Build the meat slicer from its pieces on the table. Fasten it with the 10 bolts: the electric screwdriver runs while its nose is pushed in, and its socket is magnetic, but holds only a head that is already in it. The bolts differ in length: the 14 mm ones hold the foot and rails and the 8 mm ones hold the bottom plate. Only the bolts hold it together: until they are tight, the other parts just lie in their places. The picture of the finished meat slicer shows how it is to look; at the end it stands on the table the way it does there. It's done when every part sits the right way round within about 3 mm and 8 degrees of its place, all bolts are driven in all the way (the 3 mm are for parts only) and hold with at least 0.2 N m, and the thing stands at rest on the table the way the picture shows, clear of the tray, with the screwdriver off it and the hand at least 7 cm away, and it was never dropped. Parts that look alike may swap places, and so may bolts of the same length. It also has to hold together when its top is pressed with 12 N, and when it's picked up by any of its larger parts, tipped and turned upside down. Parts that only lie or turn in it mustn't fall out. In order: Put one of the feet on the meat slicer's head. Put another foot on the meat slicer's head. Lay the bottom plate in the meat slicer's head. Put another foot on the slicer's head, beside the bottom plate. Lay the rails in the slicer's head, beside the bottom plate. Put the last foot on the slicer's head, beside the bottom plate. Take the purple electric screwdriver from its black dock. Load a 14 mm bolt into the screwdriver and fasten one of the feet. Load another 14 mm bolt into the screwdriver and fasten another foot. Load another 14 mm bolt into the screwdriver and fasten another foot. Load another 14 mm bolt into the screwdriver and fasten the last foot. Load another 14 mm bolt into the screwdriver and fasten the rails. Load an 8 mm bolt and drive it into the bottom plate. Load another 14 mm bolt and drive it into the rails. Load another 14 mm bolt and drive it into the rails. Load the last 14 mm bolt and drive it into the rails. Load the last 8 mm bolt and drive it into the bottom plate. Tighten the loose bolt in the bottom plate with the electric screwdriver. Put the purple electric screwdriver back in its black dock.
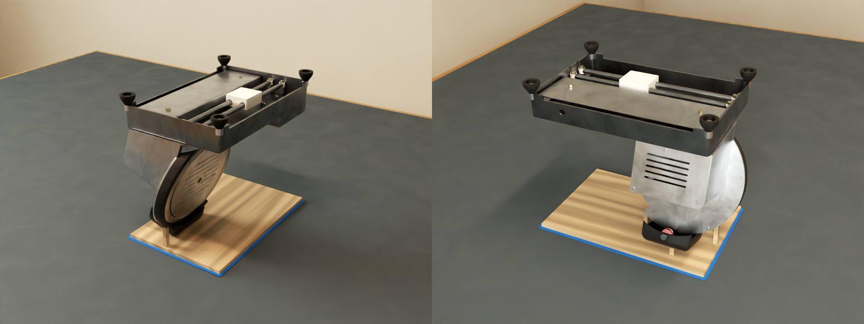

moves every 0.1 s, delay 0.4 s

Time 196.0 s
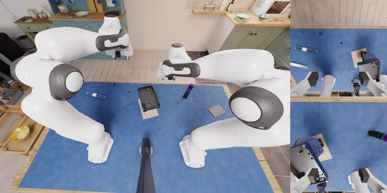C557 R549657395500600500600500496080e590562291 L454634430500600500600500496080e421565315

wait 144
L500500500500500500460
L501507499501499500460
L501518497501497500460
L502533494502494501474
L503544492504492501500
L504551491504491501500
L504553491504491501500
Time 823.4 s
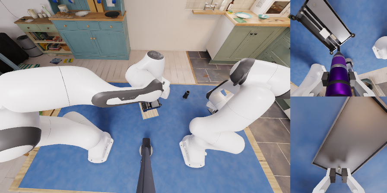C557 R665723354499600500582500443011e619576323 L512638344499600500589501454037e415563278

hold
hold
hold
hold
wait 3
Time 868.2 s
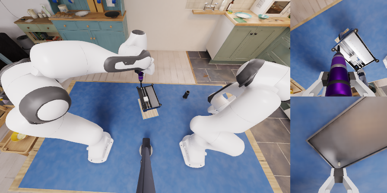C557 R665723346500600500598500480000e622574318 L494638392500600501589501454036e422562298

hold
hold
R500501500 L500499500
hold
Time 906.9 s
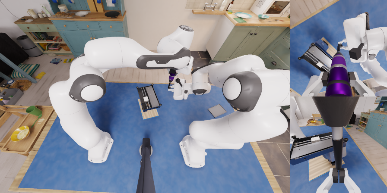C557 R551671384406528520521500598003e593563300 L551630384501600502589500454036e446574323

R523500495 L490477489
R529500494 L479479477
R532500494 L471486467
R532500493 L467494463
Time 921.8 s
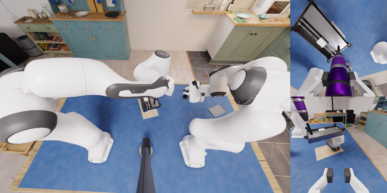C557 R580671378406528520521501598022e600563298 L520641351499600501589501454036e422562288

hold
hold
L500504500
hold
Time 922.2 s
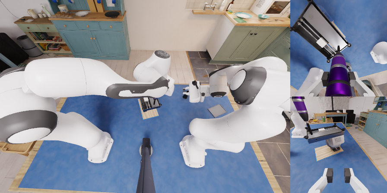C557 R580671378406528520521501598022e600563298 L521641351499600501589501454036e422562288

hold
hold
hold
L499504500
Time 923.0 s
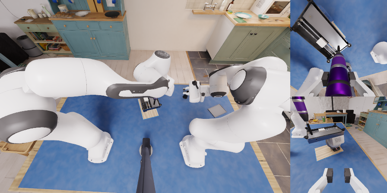C557 R580671378406528520521501598022e600563298 L521642351499600501589501454036e422562288

hold
hold
L500504500
hold
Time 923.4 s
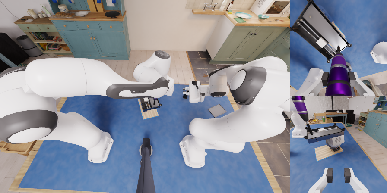C557 R580671378406528520521501598022e600563298 L521642351499600501589501454036e422562288

hold
hold
hold
hold
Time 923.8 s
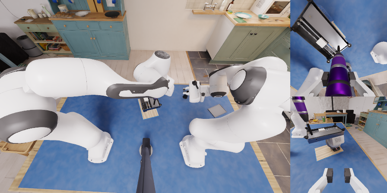C557 R580671378406528520521501598022e600563298 L521642351499600501589501454036e422562288

hold
hold
hold
hold
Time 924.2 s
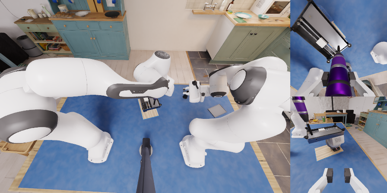C557 R580671378406528520521501598022e600563298 L521642351499600501589501454036e422562288

hold
hold
L500501500
L500498500
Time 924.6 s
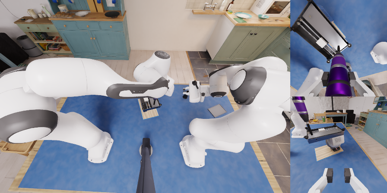C557 R580671378406528520521501598022e600563298 L521642351499600501589501454036e422562288

L499498500
hold
hold
hold
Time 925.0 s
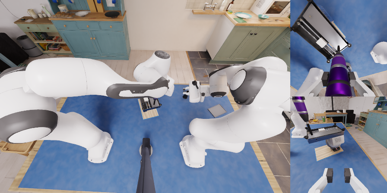C557 R580671378406528520521501598022e600563298 L521642351499600501589501454036e422562288

hold
hold
hold
hold
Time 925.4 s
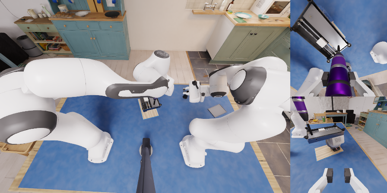C557 R580671378406528520521501598022e600563298 L520641351500600501589500454036e422562288

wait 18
L500500500
L500492500
L500482500
L500471503
L499468508
L494472523
L490479538
L487489550
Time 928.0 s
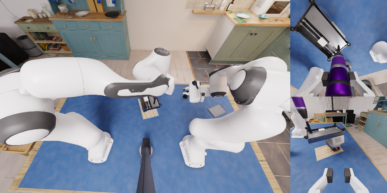C557 R580671378406528520521501598022e600563298 L520637351500600501589501454036e421562287

L486497553
L486503553
L486507552
L489515544
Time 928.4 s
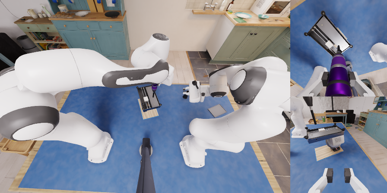C557 R580671378406528520521501598022e599563298 L517627362500600501589501454036e422562289

L491524533
L496525518
L498521507
L501512500
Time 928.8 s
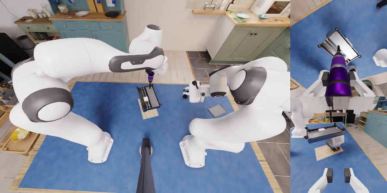C557 R580671378406528521521501598022e599563298 L512629384500600500589501454036e426563300

hold
hold
hold
L500499499
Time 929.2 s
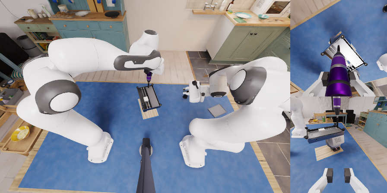C557 R580671378406528520521501598022e599563298 L510639391499600500589501454036e428564306

hold
hold
hold
hold
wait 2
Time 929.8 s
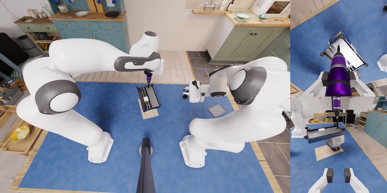C557 R580671378406528520521501598022e600563298 L510639391500600501589501454036e428564306

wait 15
L500500500
hold
L500501500
L500501500
L500502500
L500502500
hold
hold
hold
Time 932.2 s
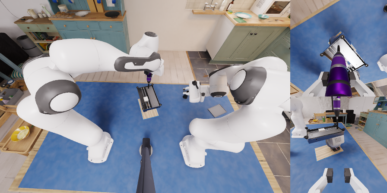C557 R580671378406528520521501598022e600563298 L510640391500600501589501454036e428564306

hold
hold
hold
hold
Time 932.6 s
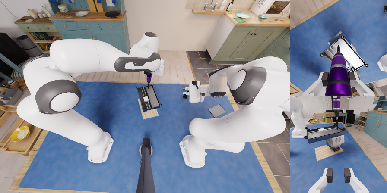C557 R580671378406528520521501598022e600563298 L510640391500600501589501454036e428564306

hold
hold
hold
hold
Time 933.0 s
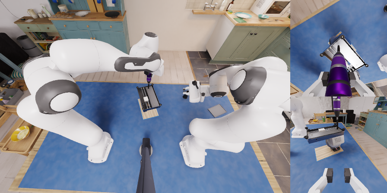C557 R580671378406528520521501598022e600563298 L510640391500600501589501454036e428564306

hold
hold
hold
hold
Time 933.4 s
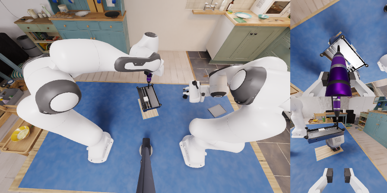C557 R580671378406528520521501598022e600563298 L510640391500600501589501454036e428564306

hold
hold
hold
hold
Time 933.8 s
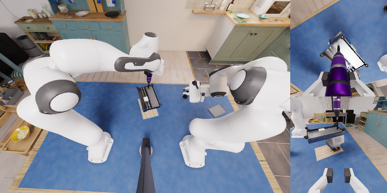C557 R580671378406528520521501598022e600563298 L510640391500600501589501454036e428564306

hold
hold
hold
hold
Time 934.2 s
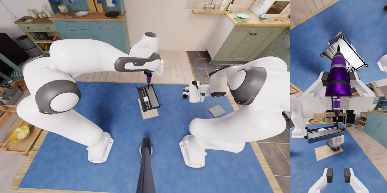C557 R580671378406528520521501598022e600563298 L510640391500600501589501454036e428564306

L500502500
L500503500
L500504500
L500505500
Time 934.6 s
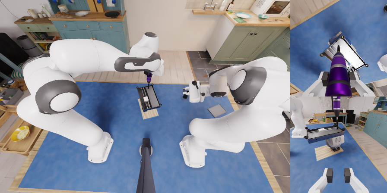C557 R580671378406528520521501598022e600563298 L510640391500600501589501454036e428564306

L500505500
hold
hold
L500503500
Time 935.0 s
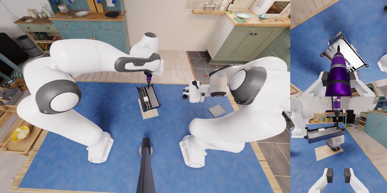C557 R580671378406528520521501598022e600563298 L510641391500600501589501454036e428564306

hold
hold
L500503500
hold
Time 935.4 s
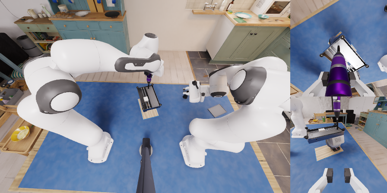C557 R580671378406528520521501598022e600563298 L510642391500600501589501454036e428564307

L500504500
hold
hold
hold
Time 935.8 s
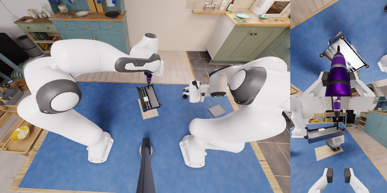C557 R580671378406528520521501598022e600563298 L510642391500600501589501454036e428564307

hold
hold
L500503500
L500504499
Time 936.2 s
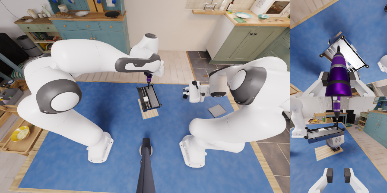C557 R580671378406528520521501598022e600563298 L510642391500600501589501454036e428564307

hold
hold
hold
hold
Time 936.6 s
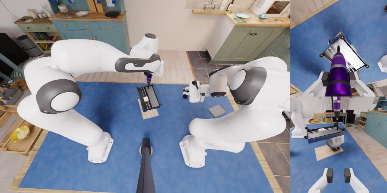C557 R580671378406528520521501598022e600563298 L510642391500600501589501455036e428564307

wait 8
L500502500
L500499500
L500498500
hold
hold
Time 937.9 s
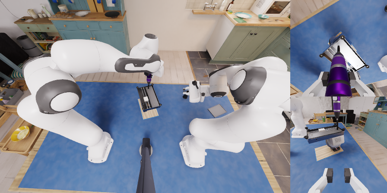C557 R580671378406528520521501598022e600563298 L510642391500600501589501454036e428564306

hold
hold
hold
hold
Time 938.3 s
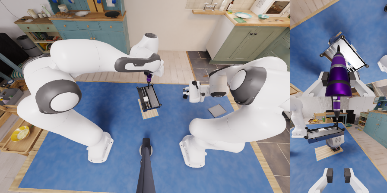C557 R580671378406528520521501598022e600563298 L510641391500600501589501454036e428564306

hold
hold
hold
hold
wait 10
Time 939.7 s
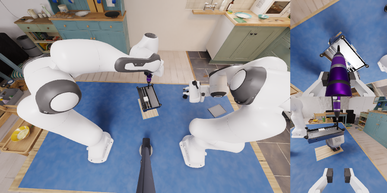C557 R580671378406528520521501598022e600563298 L510641391500600501589501454036e428564306

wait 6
L500499500
L500490500
L502479499
L507468498
L516467496
L531473492
L544480488
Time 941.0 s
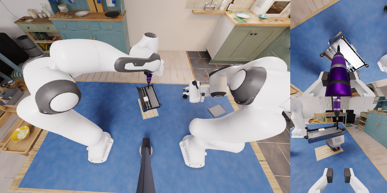C557 R580671378406528520521501598022e600563298 L510640391500600501589501454036e428564306

L542488489
L532491492500500499500
L517495497
R500500500
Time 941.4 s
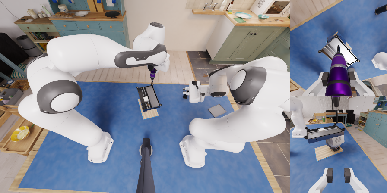C557 R580671378406528520521501598022e600563298 L519628388500600500589501455036e429564307

L500499500
hold
hold
hold
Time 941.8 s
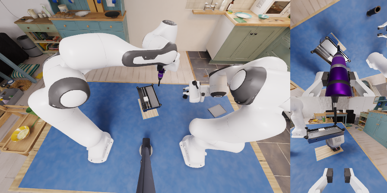C557 R580671378406528520521501598022e599563298 L530625385500600500589500455036e435567312

R500500500
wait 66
R498498501500499500540
R493491504500496502500
R485482508500492503500
R477473513499487505500
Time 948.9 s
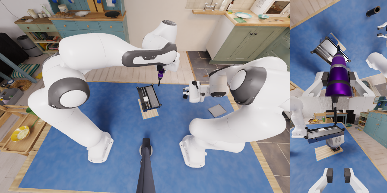C557 R580671378406528520521501598022e600563298 L530625385500600500589500455036e435567312

R472465517499484506500
R470462518499483507500
R469461517500483508500
R469462517499483508500
